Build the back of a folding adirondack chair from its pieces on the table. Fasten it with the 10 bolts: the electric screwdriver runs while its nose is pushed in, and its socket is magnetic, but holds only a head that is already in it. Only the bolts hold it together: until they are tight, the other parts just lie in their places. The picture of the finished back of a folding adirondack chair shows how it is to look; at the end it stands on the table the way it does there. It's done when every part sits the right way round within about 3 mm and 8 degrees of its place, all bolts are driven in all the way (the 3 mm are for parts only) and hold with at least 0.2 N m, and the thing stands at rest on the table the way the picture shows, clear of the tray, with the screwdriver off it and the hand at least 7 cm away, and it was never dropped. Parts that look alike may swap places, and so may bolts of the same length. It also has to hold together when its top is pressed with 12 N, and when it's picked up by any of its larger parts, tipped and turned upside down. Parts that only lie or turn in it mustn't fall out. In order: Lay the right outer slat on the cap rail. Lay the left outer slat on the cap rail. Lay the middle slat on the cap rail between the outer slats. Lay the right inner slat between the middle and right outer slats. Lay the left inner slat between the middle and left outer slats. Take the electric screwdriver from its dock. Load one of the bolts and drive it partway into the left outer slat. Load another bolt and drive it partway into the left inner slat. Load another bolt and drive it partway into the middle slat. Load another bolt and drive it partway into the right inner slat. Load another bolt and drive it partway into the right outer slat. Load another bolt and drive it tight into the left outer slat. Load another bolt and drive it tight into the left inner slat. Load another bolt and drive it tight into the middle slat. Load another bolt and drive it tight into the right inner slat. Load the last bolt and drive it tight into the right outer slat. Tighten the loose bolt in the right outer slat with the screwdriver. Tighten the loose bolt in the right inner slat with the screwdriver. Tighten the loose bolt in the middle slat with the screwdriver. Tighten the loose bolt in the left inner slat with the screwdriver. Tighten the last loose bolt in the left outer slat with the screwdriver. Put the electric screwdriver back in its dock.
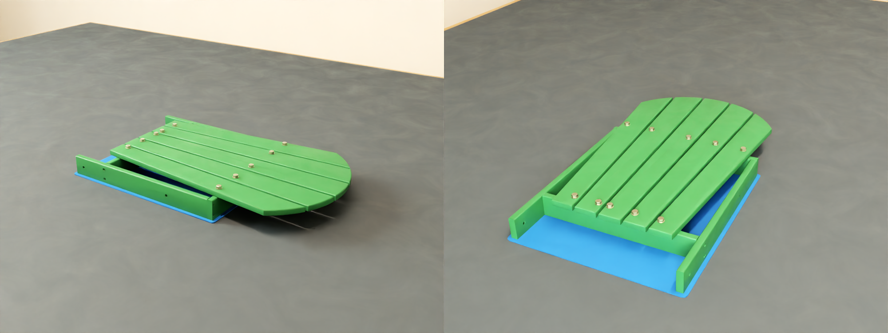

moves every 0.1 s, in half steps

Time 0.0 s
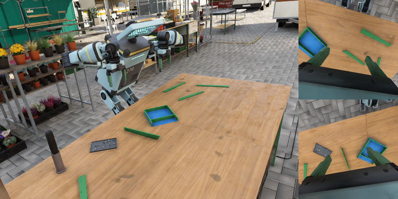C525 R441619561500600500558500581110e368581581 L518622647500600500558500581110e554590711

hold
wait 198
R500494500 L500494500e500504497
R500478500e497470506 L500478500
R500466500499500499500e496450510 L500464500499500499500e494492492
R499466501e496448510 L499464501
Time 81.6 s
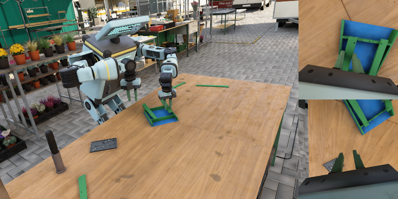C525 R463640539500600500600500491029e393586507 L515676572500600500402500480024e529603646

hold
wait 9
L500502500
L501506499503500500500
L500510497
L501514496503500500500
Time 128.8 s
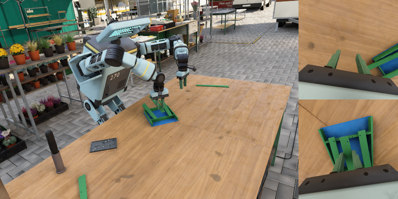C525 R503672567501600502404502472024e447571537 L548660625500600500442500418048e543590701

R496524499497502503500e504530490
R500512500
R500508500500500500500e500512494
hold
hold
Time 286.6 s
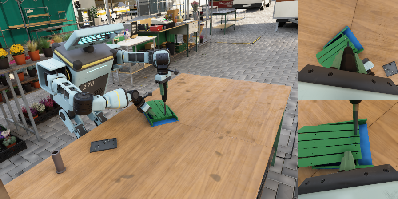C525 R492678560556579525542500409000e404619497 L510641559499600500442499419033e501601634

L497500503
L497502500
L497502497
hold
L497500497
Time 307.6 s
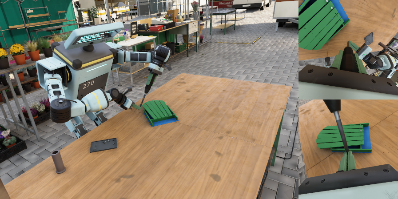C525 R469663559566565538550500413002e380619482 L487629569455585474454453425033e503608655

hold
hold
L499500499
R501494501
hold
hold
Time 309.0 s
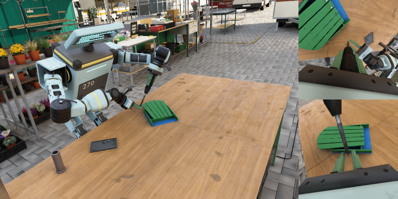C525 R470662559566564538550500413022e380619482 L487629568455585475453453425033e503611653

R493496496 L504490504
R491494495 L509482505
R491494495500502500478 L514472505501500499500
R507502501500504500500 L521464500505500491500
R529514510500504500500 L525462490509500484500
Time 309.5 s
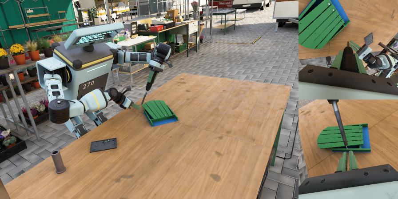C525 R469662558567564537548500412000e379620482 L490624569457587476452456424033e503607652

R553528522500506500500e550518532 L529472480513500477500e500442462
R572536531500508500500 L531486472517500469500e497426459
R574538532500508500500 L533508470518500465500e492432458
R564538528500506500500 L532530467518500465500
R543536521499504499500 L528544469518500468500
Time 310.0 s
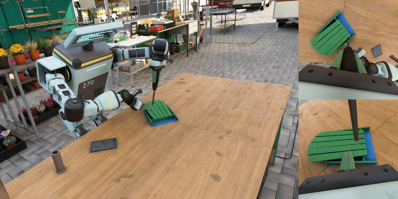C525 R486670565569565533543500410000e394625493 L499623562484598491443483419033e502592640

R523534510500504500500 L523554475516500474500
R510522504 L516550482510500480500
R503514503 L509542490505500488500
R500508500 L504526496503500494500
R500508500 L501512499
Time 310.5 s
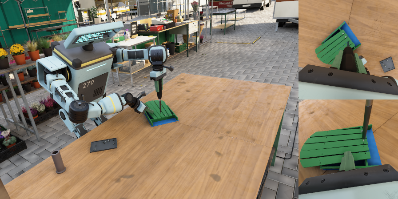C525 R489676567569565532542500409000e396630497 L503635558499600500442499419033e500594634

R501508499
R500508500
R500506500
R500506500
R500506500
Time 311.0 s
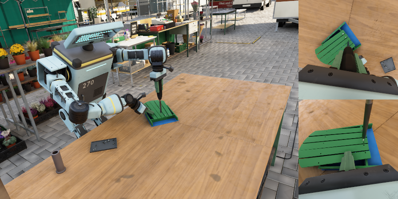C525 R490678567570564532542500409000e395631497 L503636558500600500442500419033e500595633

hold
hold
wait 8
L500500500
L501504499
L503508497
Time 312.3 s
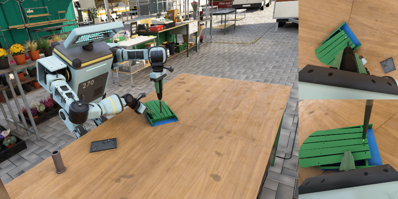C525 R490678567570564532542500409000e395631497 L503636557500600500442500419033e500595633

L504508496
L504506496
L503506497
hold
L500502500
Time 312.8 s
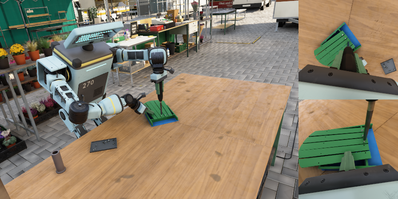C525 R490678567570564532542500409000e395631497 L504638557500600500442500419033e500596633

L500502500
L500502500
L500502500
L500502500
hold
hold
hold
hold
hold
hold
hold
L500500500
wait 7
L500502500
hold
hold
hold
hold
hold
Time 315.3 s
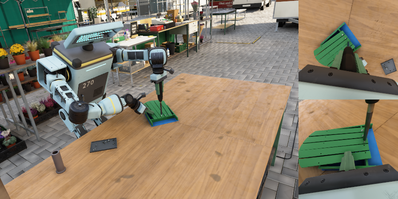C525 R489678567570564532542500409000e395631497 L503639557500600500442500419033e500596633

Le500526494
hold
hold
L501498501
L500498503
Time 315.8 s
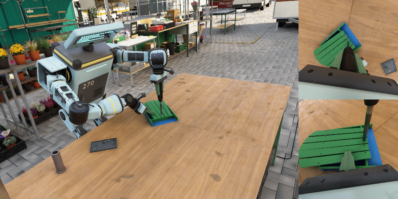C525 R490678567570564532542500409000e395631497 L503639557500600500442500419033e500600632

L499496501
L499498499
L498500496
L498502496
L501502496
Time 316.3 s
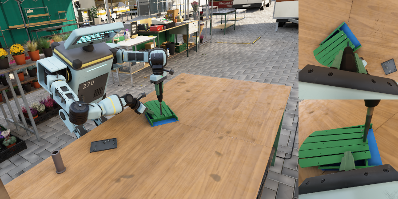C525 R490678567570564532542500409000e395631497 L503640557500600500442500419033e500600632

L504502498
L504500498
L504502501
L503502503
L502502504
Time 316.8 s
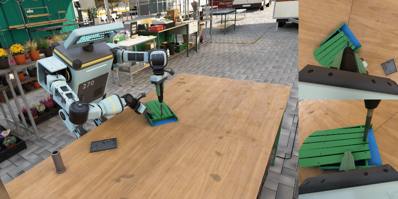C525 R490678567570564532542500409000e395631497 L504641557500600500442500419033e500600632

L499500504
L497500503
L496502502
L494504500
L496502499
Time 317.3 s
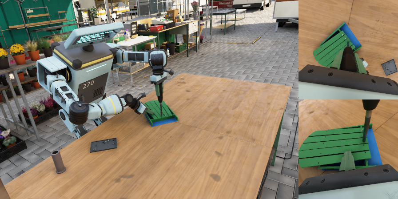C525 R489678567570564532542500409000e395631497 L503641557501600500442500419033e500601633

L498502496
hold
L503502500
L503500500
L503500500
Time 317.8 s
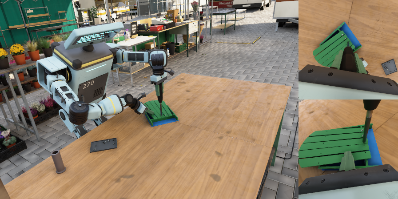C525 R489678567570564532542500409000e395631497 L503641557500600500442500419033e500601633

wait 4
Le500514497
hold
hold
hold
L501500499
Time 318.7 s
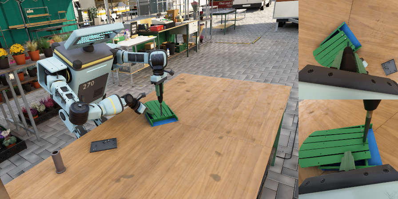C525 R490678567570564532542500409000e396632497 L503641557500600500442500419033e500602632

L503502500
hold
L503504503
L502502504
L499502504
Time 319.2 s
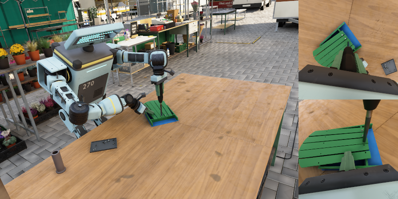C525 R489678567570564532542500409000e396632497 L504641557499600499442499419033e500603633

L497502503
L497502500
L499502499
L500502497
L500500497
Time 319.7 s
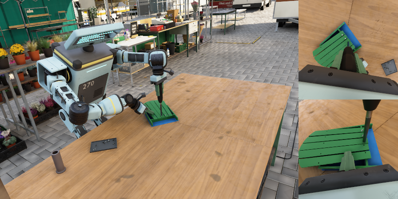C525 R489678567570564532542500409000e396632497 L503641557500600500442500419033e500602632

L503500497
L504500498
L504500501
L504500504
hold
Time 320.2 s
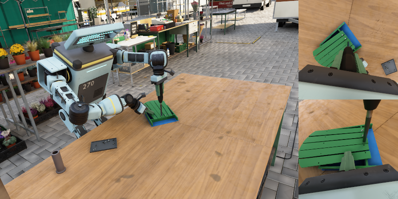C525 R489678567570564532542500409000e396632497 L504641557499600500442499419033e500602632

hold
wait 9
L500502500
L499506499
L497508497
hold
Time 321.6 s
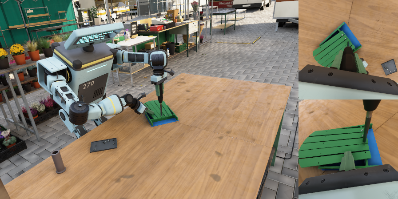C525 R489678567570564532542500409000e396632497 L503641557500600500442500419033e500603632

L500506500
hold
L500508500
hold
L500508500
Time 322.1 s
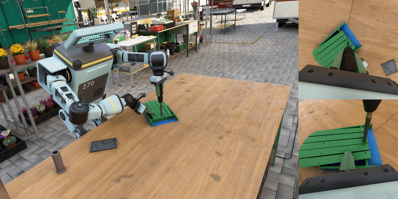C525 R489678567570564532542500409000e396632497 L503642557500600500442500419033e500603632

hold
hold
L500508500
hold
hold
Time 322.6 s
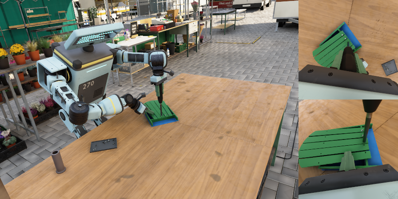C525 R489678567570564532542500409000e396632497 L503642557500600500442500419033e500603632

L500508500
hold
hold
L500508500
hold
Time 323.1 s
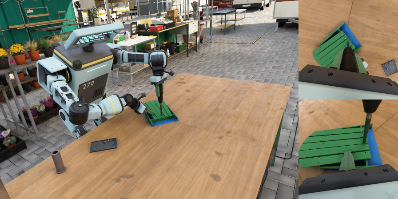C525 R489678567570564532542500409000e396632497 L503642557500600500442500419033e500603632

hold
hold
Le497516497
hold
hold
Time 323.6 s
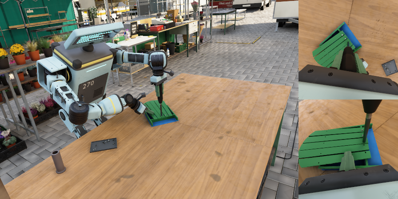C525 R489678567570564532542500409000e395631497 L503642557500600500442500419033e499605632

hold
hold
hold
hold
hold
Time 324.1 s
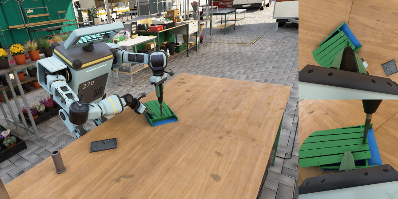C525 R489678567570564532542500409000e395632497 L503642557500600500442500419033e499605632

hold
hold
hold
hold
hold
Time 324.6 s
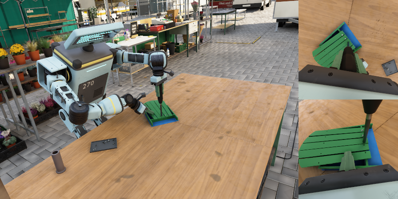C525 R489678567570564532542500409000e395632497 L503642557500600500442500419033e499605632

hold
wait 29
L500502500e501494501
R499504499 L500500500
R499500499 L500494500e501482501
R500494497 L499482501500500503500
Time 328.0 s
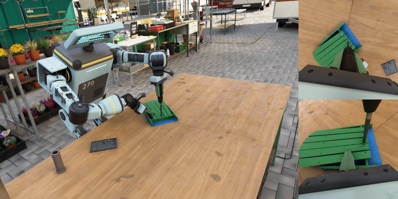C525 R489678567570564532542500409000e395631497 L503642557500600500442500419033e500603632

R497482497500502503500 L495464506496500507500e503474511
R488474492503506506514 L488446513492500515500
R474476481508512512509 L478432521487500520500e512474535
R456486465514520521500e474482469 L470434530483500531500e514474550
R438492452520528529500 L462444536481500536500
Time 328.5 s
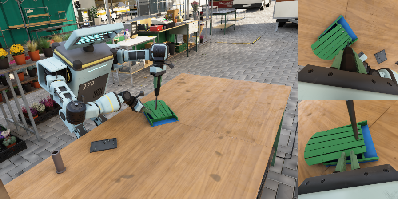C525 R484673562566569530533509406014e392628492 L499629561484598491443484419033e502597640

R429494444523534534500 L461458537478500539500e510510566
R419506443523540537500 L463488534481502536500
R419504440520542537500 L472498528483500531500
R418506439517542537500e443486467 L480506519488500522500
R419506437516544536500 L488504510494500513500
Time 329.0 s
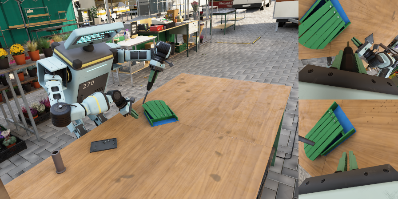C525 R463673546551583523490532406008e377625483 L491624570457587476452455424033e504602655

R419506437514546535500
R418506439513548533500e441482476
R418506439511548532500 L500500500
R418504439509550532500
R416504437507552531500
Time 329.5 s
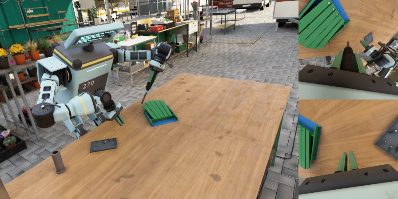C525 R443674531534593516446533423008e360621476 L490625570455585475453453425033e504603656

R416502437504552531500
R416502437503552530500e443476489
R418502439501552528500
R419502440498552526500
R425504443497550524500
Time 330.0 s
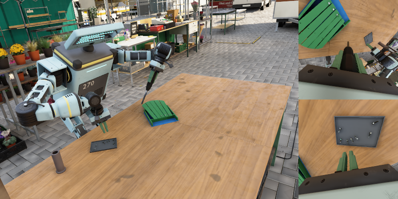C525 R418674513512599506408514464008e343615474 L490625570455585475453453425033e504604656

R435512449494544522500
R449518461495532517500
R468524476496520510500
R484526488497510506500
R494520497499504501500
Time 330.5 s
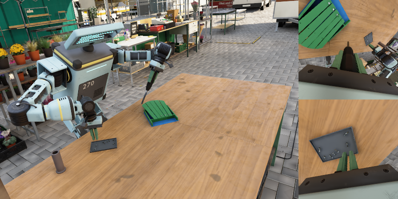C525 R407679504500600500400500490008e336615474 L490625570455586475453453425033e504604656

R499512499
hold
R500502500
hold
hold
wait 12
